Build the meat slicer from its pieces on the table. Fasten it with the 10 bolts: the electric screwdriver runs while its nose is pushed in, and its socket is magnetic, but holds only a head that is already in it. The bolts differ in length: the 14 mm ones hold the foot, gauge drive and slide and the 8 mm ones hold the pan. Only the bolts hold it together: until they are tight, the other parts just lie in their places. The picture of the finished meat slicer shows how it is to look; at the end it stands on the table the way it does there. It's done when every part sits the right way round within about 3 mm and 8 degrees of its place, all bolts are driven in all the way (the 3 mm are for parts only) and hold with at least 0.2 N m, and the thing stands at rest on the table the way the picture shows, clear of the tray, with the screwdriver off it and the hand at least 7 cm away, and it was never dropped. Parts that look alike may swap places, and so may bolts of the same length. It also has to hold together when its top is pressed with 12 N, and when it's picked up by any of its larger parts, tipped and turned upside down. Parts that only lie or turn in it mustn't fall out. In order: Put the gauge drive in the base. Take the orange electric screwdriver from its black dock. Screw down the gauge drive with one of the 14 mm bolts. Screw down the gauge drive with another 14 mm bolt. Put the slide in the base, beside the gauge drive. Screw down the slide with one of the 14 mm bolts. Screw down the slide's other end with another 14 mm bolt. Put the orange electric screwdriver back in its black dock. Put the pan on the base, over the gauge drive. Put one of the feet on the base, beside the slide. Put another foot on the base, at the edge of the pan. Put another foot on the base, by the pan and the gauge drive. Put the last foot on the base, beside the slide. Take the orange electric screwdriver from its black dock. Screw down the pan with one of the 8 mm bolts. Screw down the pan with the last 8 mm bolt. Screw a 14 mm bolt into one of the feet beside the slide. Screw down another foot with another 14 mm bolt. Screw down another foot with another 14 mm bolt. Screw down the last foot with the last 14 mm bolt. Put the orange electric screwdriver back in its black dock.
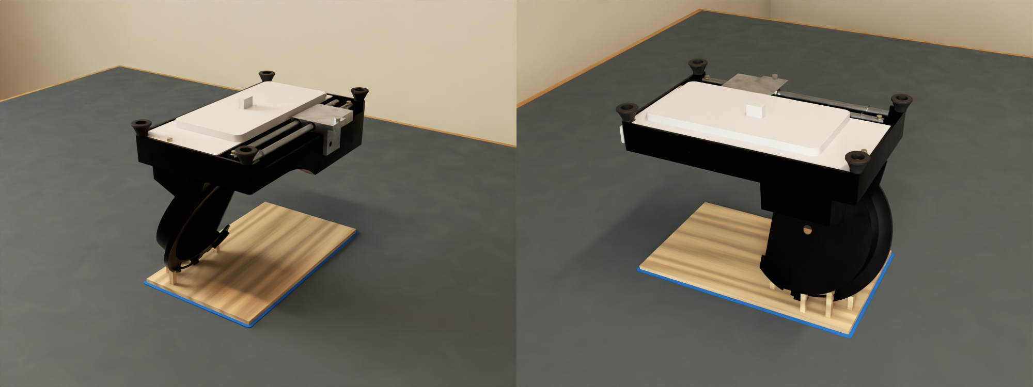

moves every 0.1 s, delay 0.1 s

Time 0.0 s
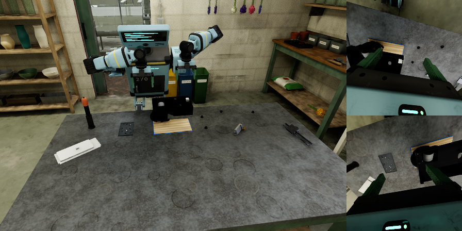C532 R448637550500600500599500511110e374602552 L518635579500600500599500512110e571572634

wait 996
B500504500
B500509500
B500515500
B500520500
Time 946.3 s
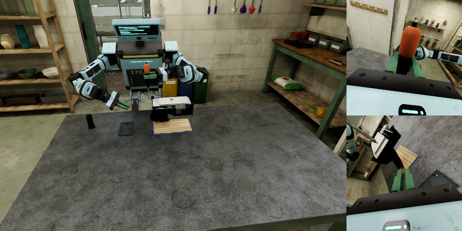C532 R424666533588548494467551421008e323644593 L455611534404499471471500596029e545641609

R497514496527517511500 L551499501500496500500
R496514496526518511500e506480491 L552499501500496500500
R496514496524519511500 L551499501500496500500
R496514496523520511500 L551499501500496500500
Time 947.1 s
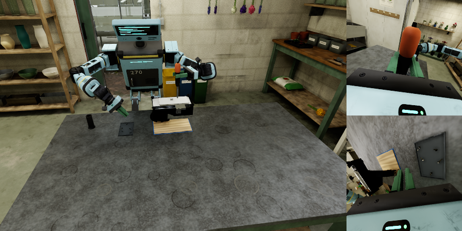C532 R421679529564576496424564504008e330630585 L501611535409500459459500591029e562640627

R496513496518525511500 L542502502500497500500
R495513496517526511500 L532505501500498500500
R495513496516527512500 L522510499500498500500
R495513495514527511500 L510511499
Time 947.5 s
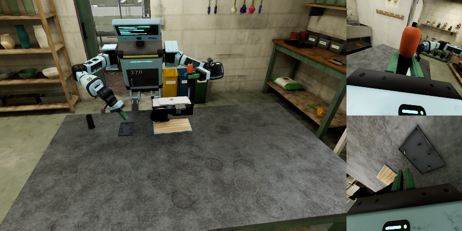C532 R419685527549587496425544550008e336625582 L518613536410500455455500590029e565639633

R495513495514528511500 L503512500
R495513495512529512500 L500509500
R496512496510529512500 L500505501
R496513497509529512500 L500503501
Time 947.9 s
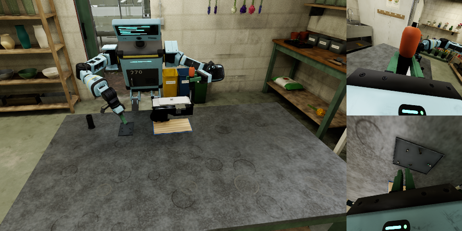C532 R417691525531595497449519584008e344621579 L519618536411500455455500589029e565641634

R495512496508530512500
R495512496506530511500
R495512497505530511500e524496496
R496511497504527510500
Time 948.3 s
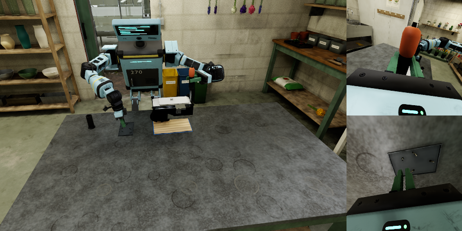C532 R415696523513599498490503599008e354620577 L519618536411500455455500589029e565641634

R497509497502523509500 L500499500
R497507498501515507500
R498503499501509504500
hold
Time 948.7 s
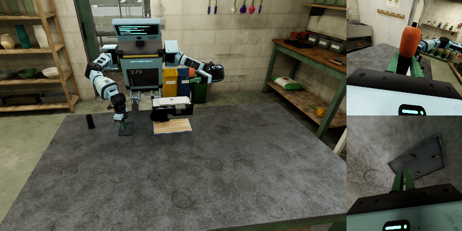C532 R413700522501600499520501598008e363619576 L519618536411500455455500589029e565641634

R500501500500501500500
hold
hold
hold
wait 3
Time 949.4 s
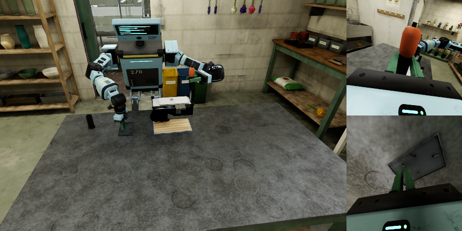C532 R413700522500600500522500597008e363620576 L519618536411500455455500589029e565641634

hold
hold
hold
hold
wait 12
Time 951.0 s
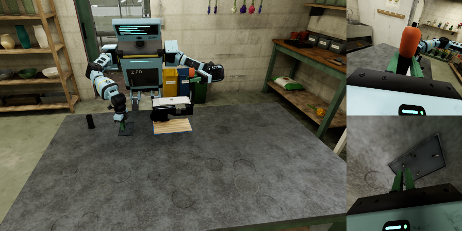C532 R413700522500600500522500597008e363620576 L519618536411500455455500589029e565641634

hold
hold
hold
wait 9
R500505500500501500500
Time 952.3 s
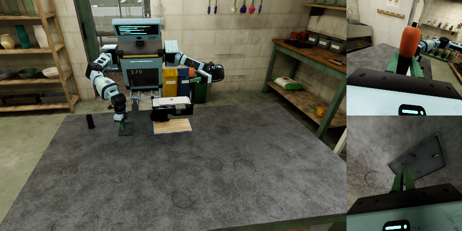C532 R413700522500600500522500597008e363620576 L519618536411500455455500589029e565641634

R501511499500502500500
R501513499500502500500
R501511500
R500509500
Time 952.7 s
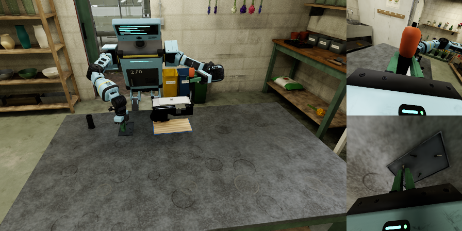C532 R414704522500600500524500597008e365622576 L519618536411500455455500589029e565641634

R500507500
hold
R500501500
R500500500500501500503
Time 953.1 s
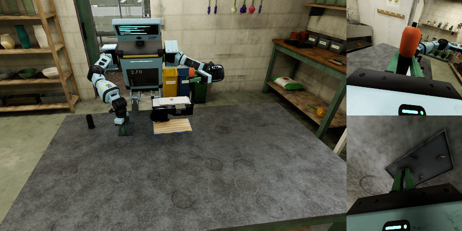C532 R414707522500600500525500597008e366624576 L519618536411500455455500589029e565641634

R500500500500501500503
R500500500500500500496
hold
hold
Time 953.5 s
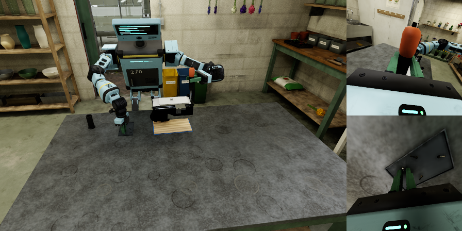C532 R414707522500600500525500597007e366624576 L519618536411500455455500589029e565641634

hold
hold
R499500501
hold
R498500500
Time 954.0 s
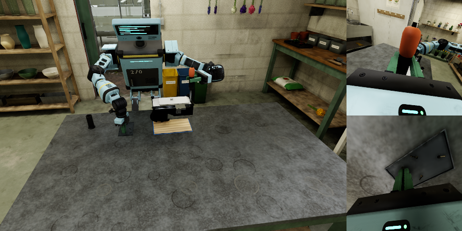C532 R414707522500600500525500597004e365624576 L519618536411500455455500589029e565641634

R498501500
hold
hold
hold
hold
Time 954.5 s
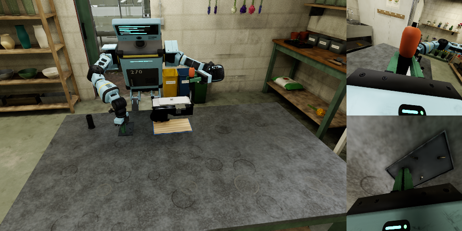C532 R413707522500600500525500597004e365624576 L519618536411500455455500589029e565641634

hold
R499501500500500501495
hold
R499501500500500500500
hold
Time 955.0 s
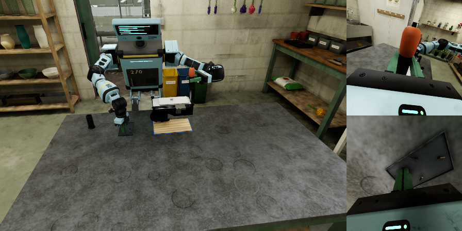C532 R413707522500600500525500597002e365624576 L519618536411500455455500589029e565641634

hold
hold
hold
hold
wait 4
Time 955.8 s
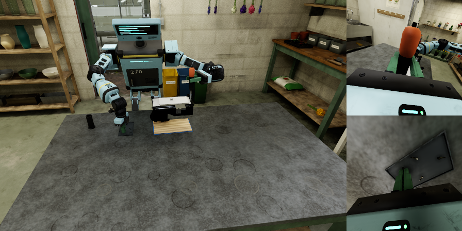C532 R413707522500600500525500597002e365624576 L519618536411500455455500589029e565641634

hold
hold
hold
hold
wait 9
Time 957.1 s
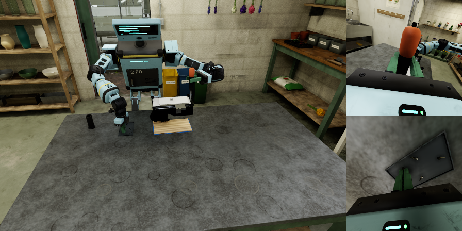C532 R413707522500600500525500597002e365624576 L519618536411500455455500589029e565641634

hold
hold
hold
hold
hold
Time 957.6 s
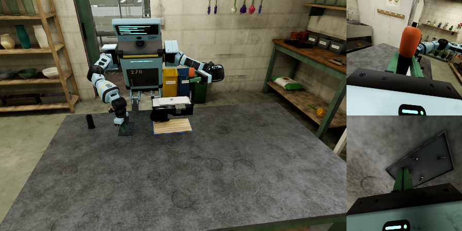C532 R413707522500600500525500597002e365624576 L519618536411500455455500589029e565641634

hold
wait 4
L499501500
L499502500
L499502500
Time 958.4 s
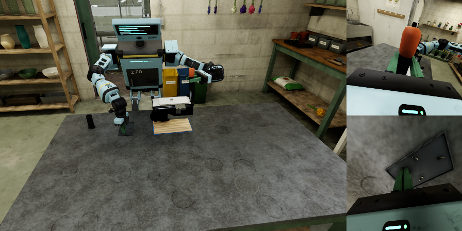C532 R413707522500600500525500597002e365624576 L519619536411500455455500589029e565641634

L499503500
L499504500
L500504500
L500503500
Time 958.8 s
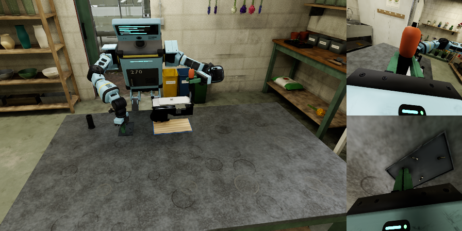C532 R413707522500600500525500597002e365624576 L519620536411500455455500589029e565642634

hold
R500500500 L500499500
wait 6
L499500500
L499502500
L499504500
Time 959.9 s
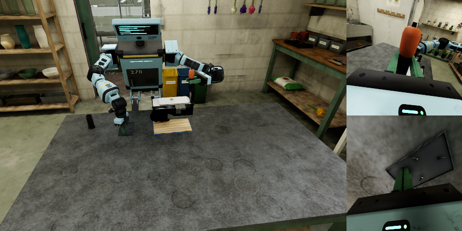C532 R413707522500600500525500597002e365624576 L519621536411500455455500589029e565642635

L500505500
L500505499
hold
L499505499
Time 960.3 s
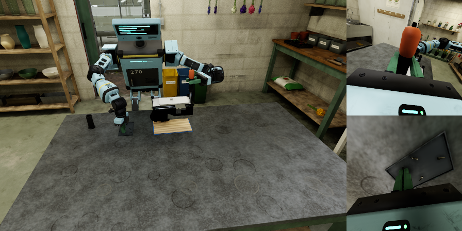C532 R413707522500600500525500597002e365624576 L519621536411500455455500589029e565642635

hold
hold
L499505499
hold
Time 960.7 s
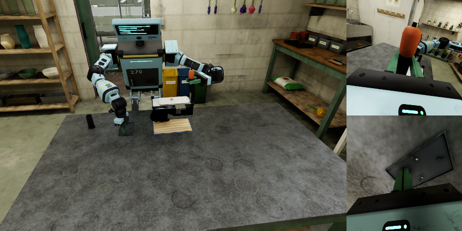C532 R413707522500600500525500597002e365624576 L519621536411500455455500589029e565642635

hold
L500505499
hold
L499506499
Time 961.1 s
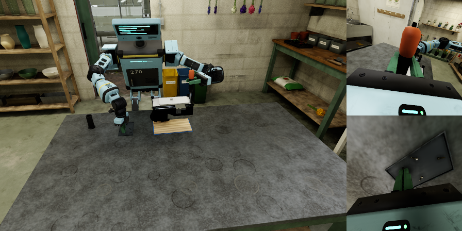C532 R413707522500600500525500597002e365624576 L519622536411500455455500589029e565643635

hold
hold
hold
hold
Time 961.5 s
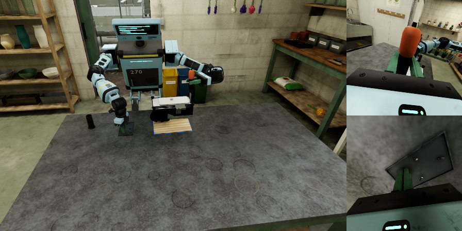C532 R413707522500600500525500597002e365624576 L519622536411500455455500589029e565643635

hold
hold
hold
hold
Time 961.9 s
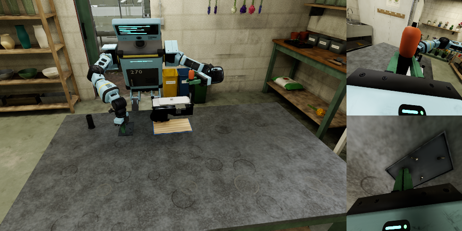C532 R413707522500600500525500597002e365624576 L519622536411500455455500589029e565643635

Le489521494
hold
hold
L500505500
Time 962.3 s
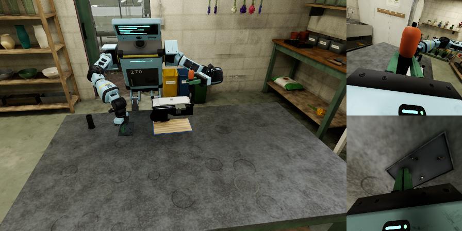C532 R413707522500600500525500597002e365624576 L519622536411500455455500589029e563647633

hold
hold
L499505499
L499506499
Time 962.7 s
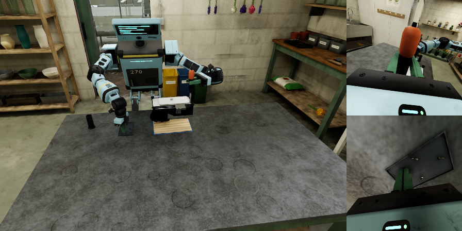C532 R413707522500600500525500597002e365624576 L519622536411500455455501589029e563648634

hold
hold
hold
hold
